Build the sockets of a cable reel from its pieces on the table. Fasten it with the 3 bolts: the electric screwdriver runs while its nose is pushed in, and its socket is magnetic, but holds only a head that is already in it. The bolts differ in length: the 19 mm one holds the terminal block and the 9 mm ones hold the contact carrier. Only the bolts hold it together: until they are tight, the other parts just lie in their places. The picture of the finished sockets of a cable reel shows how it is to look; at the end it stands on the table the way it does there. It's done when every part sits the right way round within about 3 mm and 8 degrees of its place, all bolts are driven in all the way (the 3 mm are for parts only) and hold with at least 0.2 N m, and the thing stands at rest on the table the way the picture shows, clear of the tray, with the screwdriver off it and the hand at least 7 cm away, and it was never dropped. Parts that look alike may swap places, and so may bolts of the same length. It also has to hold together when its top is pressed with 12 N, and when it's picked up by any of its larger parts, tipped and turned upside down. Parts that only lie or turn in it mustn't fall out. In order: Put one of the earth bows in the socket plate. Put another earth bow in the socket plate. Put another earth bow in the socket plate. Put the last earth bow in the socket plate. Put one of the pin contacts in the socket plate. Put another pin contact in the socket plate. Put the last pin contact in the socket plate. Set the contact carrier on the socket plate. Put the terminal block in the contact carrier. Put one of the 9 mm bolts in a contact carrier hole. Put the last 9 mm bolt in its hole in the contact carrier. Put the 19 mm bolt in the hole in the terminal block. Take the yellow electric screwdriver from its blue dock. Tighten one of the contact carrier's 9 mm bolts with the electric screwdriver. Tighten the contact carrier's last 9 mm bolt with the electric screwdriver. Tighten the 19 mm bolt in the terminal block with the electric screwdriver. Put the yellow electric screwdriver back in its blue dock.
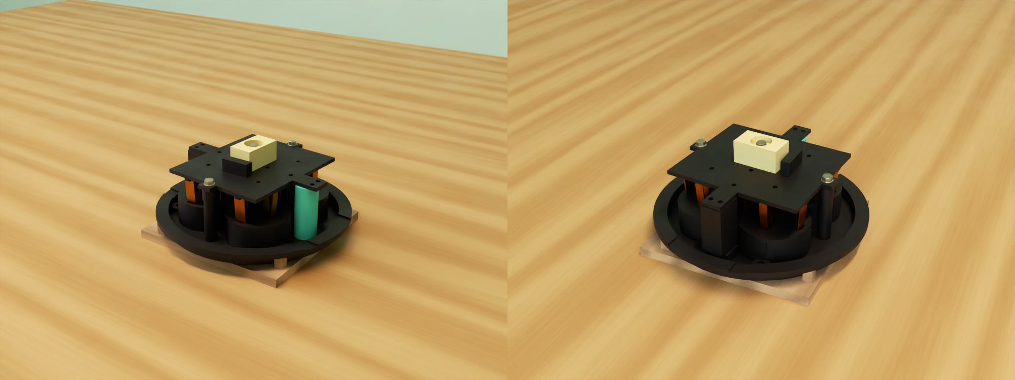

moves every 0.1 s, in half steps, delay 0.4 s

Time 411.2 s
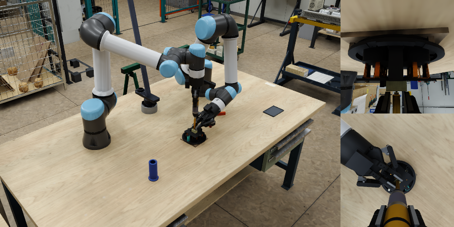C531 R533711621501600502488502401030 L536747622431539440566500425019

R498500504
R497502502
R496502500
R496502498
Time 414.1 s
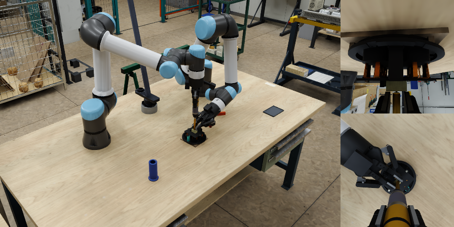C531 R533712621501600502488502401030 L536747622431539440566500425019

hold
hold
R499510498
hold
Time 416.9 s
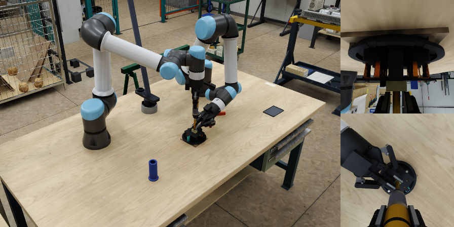C531 R533713621501600502488502401030 L536747622431539440566500425019

R498510501
R498510501
hold
hold
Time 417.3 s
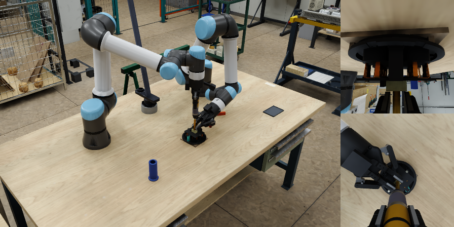C531 R533714621501600502488502401030 L536747622431539440566500425019

R500512500
hold
hold
R498510501
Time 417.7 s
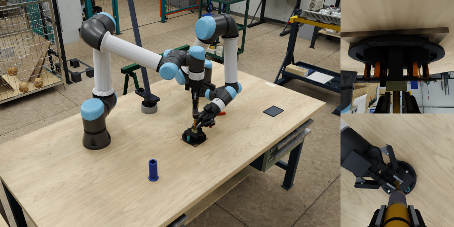C531 R533714621501600502488502401030 L536747622431539440566500425019

hold
hold
hold
R500510500
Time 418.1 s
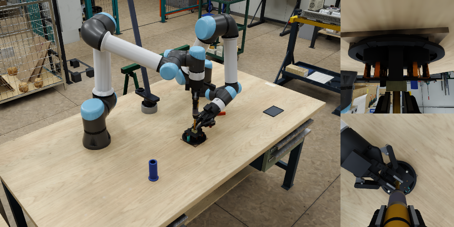C531 R534714621501600502488502401030 L536747622431539440566500425019

R500512500
hold
hold
R497510499
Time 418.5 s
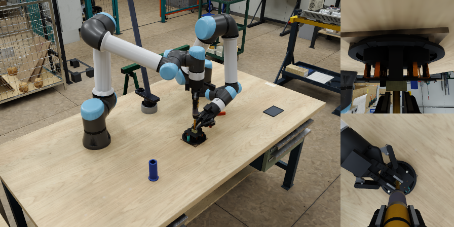C531 R533714621501600502488502401030 L536747622431539440566500425019

hold
hold
R500512500
hold
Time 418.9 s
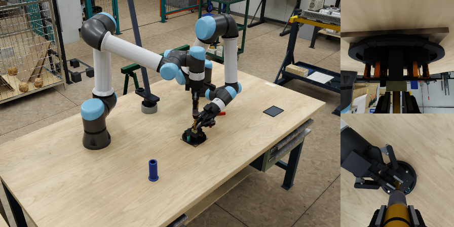C531 R534714621501600502489502401030 L536747622431539440566500425019

hold
hold
R498510501
hold
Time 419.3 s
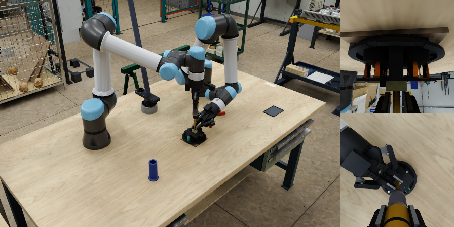C531 R533714621501600502488502401030 L536747622431539440566500425019

hold
hold
R499512498
hold
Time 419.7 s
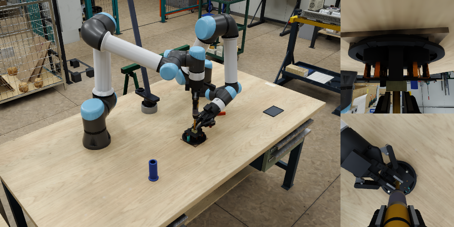C531 R533714621501600502488502401030 L536747622431539440566500425019

hold
hold
R498510501
hold
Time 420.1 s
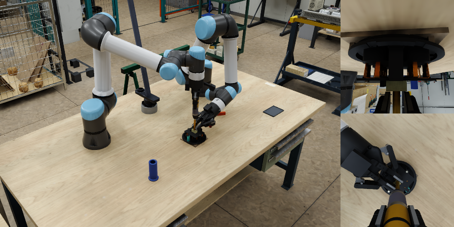C531 R533714621501600502488502401030 L536747622431539440566500425019

hold
hold
hold
hold
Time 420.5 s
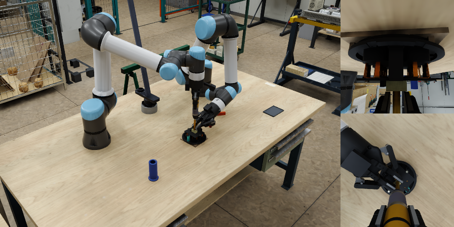C531 R533714621501600502488502401030 L536747622431539440566500425019

hold
R500502500
R500492500
R498482501
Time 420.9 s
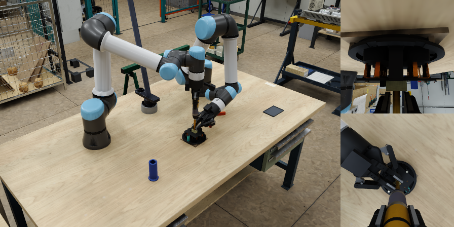C531 R533714621501600502488502401030 L536747622431539440566500425019

R497472499
R500462500
R502464499
R503472501
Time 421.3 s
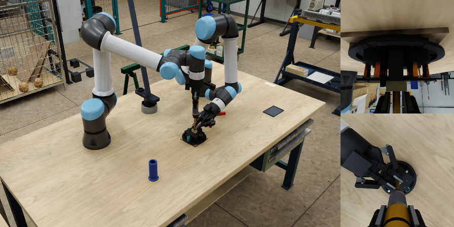C531 R533713621501600502488502401030 L536747622431539440566500425019

R503474501
R501484502
hold
hold
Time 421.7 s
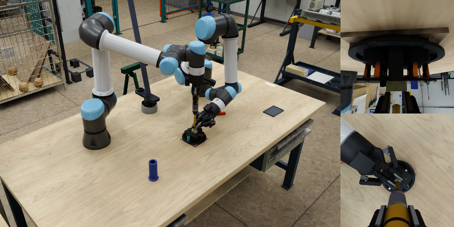C531 R533707621501600502488502401030 L536747622431539440566500425019

hold
hold
hold
hold
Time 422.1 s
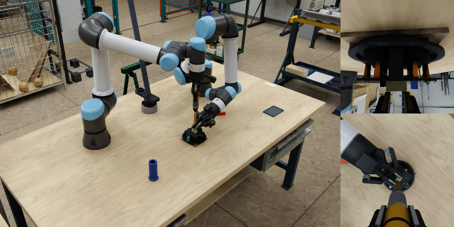C531 R534703621501600502488502401030 L536747622431539440566500425019

hold
hold
hold
hold
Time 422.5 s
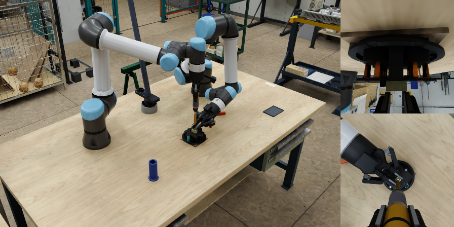C531 R534703621501600502488502401030 L536747622431539440566500425019

hold
hold
hold
hold
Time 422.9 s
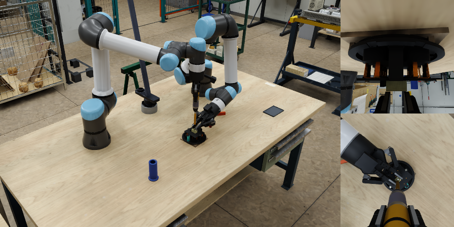C531 R534704621501600502488502401030 L536747622431539440566500425019

hold
hold
hold
hold
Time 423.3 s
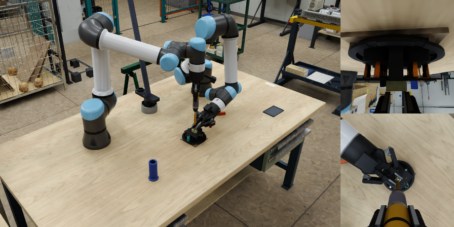C531 R534704621501600502488502401030 L536747622431539440566500425019

hold
hold
hold
hold
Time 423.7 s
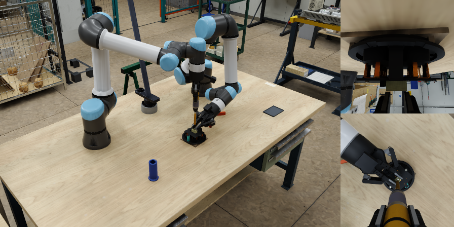C531 R534704621501600502488502401030 L536747622431539440566500425019

hold
hold
hold
hold
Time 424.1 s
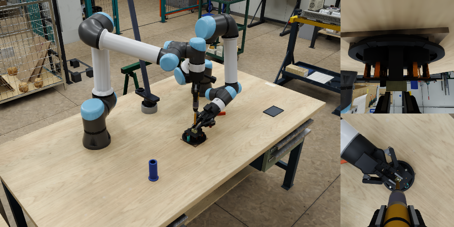C531 R534704621501600502488502401030 L536747622431539440566500425019

hold
hold
hold
R495498491 L500498500
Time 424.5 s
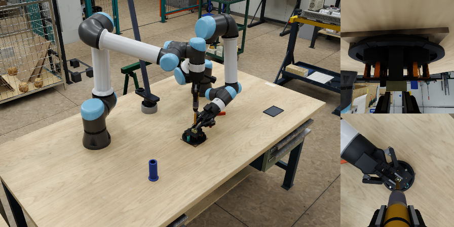C531 R534704621501600502488502401030 L536747622431539440566500425019

R484496477 L501488502502500499521
R469494455 L509476508
R456490433 L520470518
R448488422 L536460530
